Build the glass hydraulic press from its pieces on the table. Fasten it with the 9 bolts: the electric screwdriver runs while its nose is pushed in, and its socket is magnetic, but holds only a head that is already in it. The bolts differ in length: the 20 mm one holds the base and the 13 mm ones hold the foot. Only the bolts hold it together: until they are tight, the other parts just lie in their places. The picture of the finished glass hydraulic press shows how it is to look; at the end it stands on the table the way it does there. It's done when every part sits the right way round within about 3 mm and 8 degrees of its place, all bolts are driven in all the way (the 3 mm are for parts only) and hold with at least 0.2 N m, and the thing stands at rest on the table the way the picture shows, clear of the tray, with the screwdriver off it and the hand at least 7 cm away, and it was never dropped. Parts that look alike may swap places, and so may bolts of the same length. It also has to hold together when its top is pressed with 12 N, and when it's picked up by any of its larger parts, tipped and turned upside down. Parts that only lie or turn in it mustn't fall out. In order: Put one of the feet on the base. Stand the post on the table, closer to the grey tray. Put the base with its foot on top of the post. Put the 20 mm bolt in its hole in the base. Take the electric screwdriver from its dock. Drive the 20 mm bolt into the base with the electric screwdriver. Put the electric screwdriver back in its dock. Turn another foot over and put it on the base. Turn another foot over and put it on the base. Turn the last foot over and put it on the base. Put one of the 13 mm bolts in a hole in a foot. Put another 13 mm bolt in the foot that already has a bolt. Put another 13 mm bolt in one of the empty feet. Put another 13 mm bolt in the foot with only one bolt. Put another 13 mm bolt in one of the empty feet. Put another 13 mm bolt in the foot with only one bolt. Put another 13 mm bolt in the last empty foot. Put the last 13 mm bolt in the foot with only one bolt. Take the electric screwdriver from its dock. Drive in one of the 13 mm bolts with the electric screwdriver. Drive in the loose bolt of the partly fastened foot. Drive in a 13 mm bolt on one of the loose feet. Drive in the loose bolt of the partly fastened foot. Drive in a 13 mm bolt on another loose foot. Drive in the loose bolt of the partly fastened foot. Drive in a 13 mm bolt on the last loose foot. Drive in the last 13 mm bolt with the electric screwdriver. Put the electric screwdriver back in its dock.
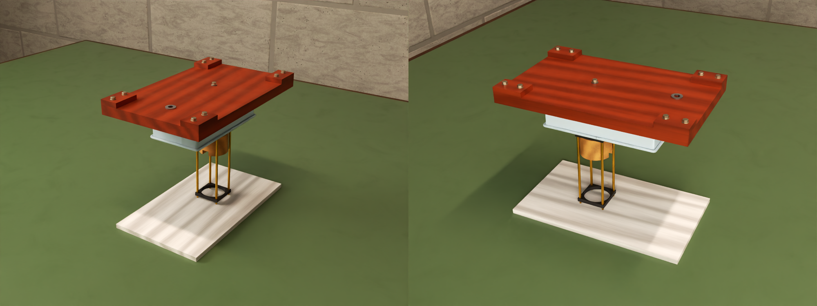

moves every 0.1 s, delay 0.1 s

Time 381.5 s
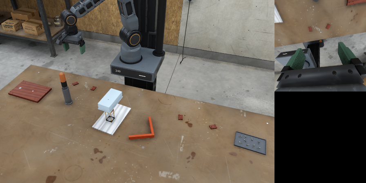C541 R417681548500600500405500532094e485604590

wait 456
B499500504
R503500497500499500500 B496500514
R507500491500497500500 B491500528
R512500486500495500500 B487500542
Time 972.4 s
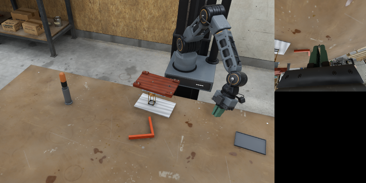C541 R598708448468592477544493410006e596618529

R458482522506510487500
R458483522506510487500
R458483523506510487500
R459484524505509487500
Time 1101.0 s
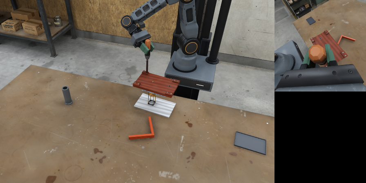C541 R524666523559548435425501434029e569605570

R500499500500496501500
R500497500500495500500
R500495500
R499491500
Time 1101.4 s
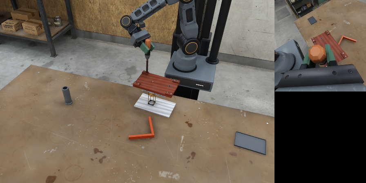C541 R524665523561548437428501430029e568605570

R499488501
R495491503
R491494505
R489497505
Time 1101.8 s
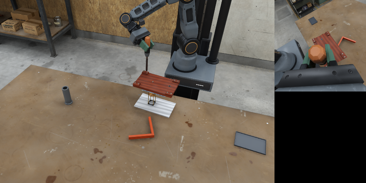C541 R523661524561548438429501430029e569605570

R491500504
R495501503
hold
hold
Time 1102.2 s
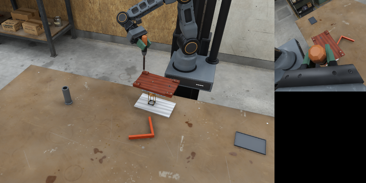C541 R519661526562548438429501430029e566605570

hold
hold
hold
hold
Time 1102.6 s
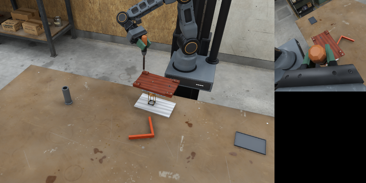C541 R519661526562548438429501430029e566605570

hold
hold
hold
hold
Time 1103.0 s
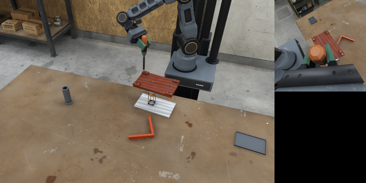C541 R519661526562548438429501430029e566605570

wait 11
R499500500
R499503500
R500506500
R500507500
R500506500
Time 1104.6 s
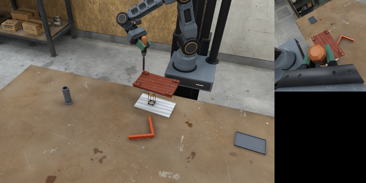C541 R519662526562548438429501430029e565606570

R500505500
hold
hold
hold
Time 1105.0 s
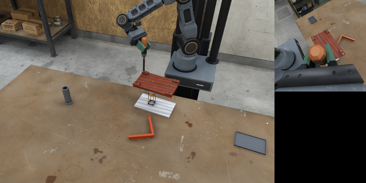C541 R519664526562548438429501430029e564606570

hold
hold
R500503500
hold
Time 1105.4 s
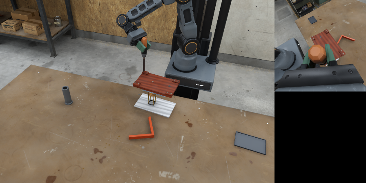C541 R519664526562548438429501430029e564606570

R499502500
hold
R499503500
R500503500
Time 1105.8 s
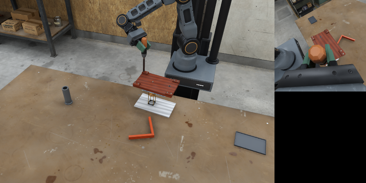C541 R519664526562548438429501430029e564606570

hold
hold
hold
hold
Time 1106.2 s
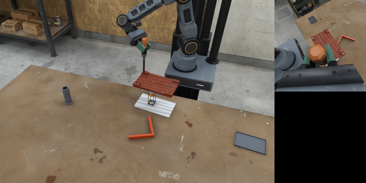C541 R519664526562548438429501430029e564606570

hold
hold
hold
R499503500
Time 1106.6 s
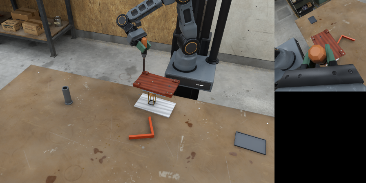C541 R519664526562548438429501430029e564606570

hold
hold
hold
hold
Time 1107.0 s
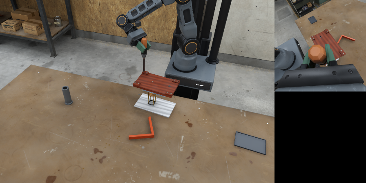C541 R519665526562548438429501430029e564606570

hold
R500503499
hold
hold
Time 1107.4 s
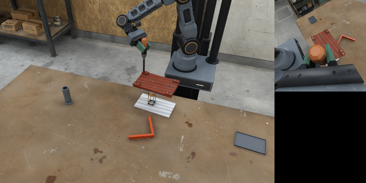C541 R519665526562548438429501430029e564606570

hold
hold
hold
R499503500
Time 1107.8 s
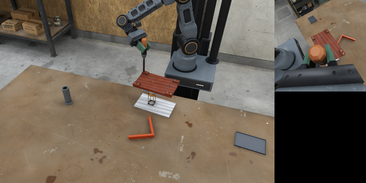C541 R519665525562548438429501430029e564606570

hold
hold
R500502500
hold
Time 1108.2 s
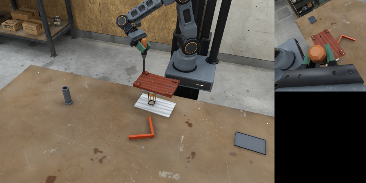C541 R519665526562548438429501430029e564606570

hold
hold
R499503500
hold
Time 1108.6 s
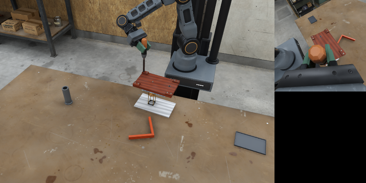C541 R519665526562548438429501430029e564606570

hold
hold
hold
R500503500
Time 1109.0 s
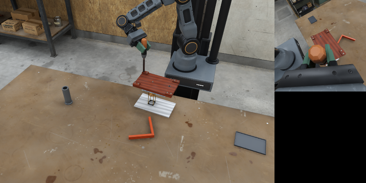C541 R519665526562548438429501430029e564606570

hold
hold
hold
hold
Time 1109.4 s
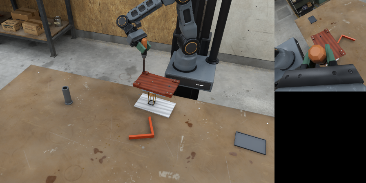C541 R519666526562548438429501430029e564606570

hold
hold
hold
hold
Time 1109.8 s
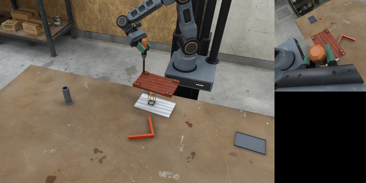C541 R519666526562548438429501430029e564606570

R499503499
hold
hold
hold
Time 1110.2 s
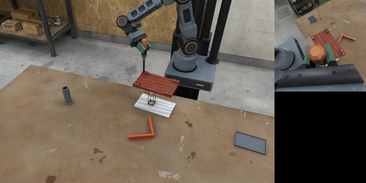C541 R519666526562548438429501430029e563606570

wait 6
R500501500500498501500
R500499500500496501500
R500496500500496501500
R500494500500497501500
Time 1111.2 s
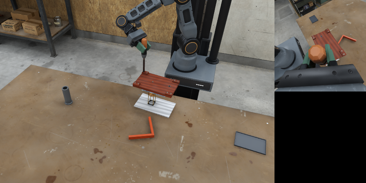C541 R519665526564548440431501427029e563606569

R500491500
R499490501
R500493500
R500497500
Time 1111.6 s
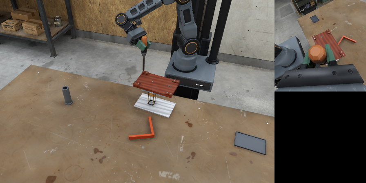C541 R519662526565549441433500426029e564606569

hold
hold
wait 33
R500498500
R500496500
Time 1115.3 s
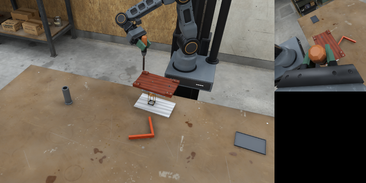C541 R519662526565548441433500426029e564606569

R498494500500501500500
R492493499500503500500
R484493497500506500500
R476494494500509500500
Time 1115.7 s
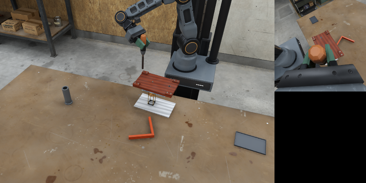C541 R517659525563549439431500428029e564606570

R471495492500512500500
R466496491500513500500
R461496491500515500500
R458497491500516500500
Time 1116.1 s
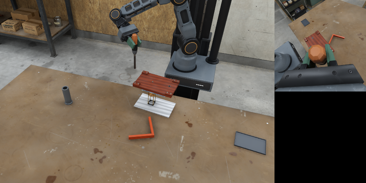C541 R504657522552549430419501441029e559607569

R456497491500517501500
R453497490500518501500
R451497490500518500500
R450497491500518500500
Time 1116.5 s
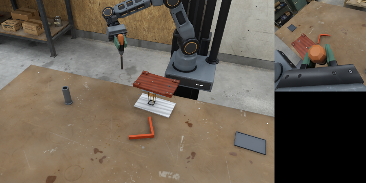C541 R485656518533549419407500462029e551611569

R449497491500519500500
R450498491499520500500
R449498491499520501500
R449499492500519501500
